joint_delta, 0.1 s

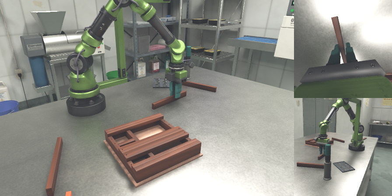R joints -47 33 17 106 -27 50 147, 204 361 33, 0 0 -100, 100 4 0, 22. Camera 847 -312 432, -72 56 -41, 62 78 -2

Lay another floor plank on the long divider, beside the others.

R506507498490499504490505
